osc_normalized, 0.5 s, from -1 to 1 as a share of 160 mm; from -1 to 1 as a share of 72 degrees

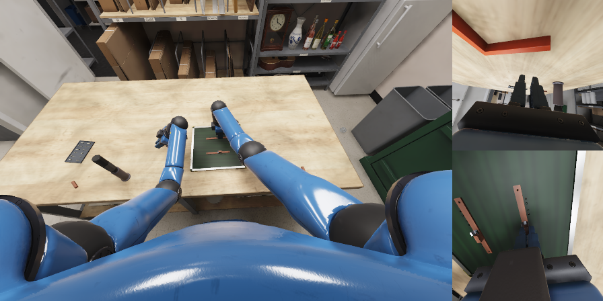R 649 0 28, 0 -1 -100, 100 2 0, 7. L 579 346 69, -1 71 -70, -100 -2 0, 14. Base. Camera 97 -4 767, 52 -3 -86, -6 -100 0

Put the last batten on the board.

[0.000, -0.001, 0.018, 0.000, 0.000, 0.000, 0.53, 0.000, 0.000, 0.000, 0.000, 0.000, 0.000, 0.71, 0.000, 0.000, 0.000]
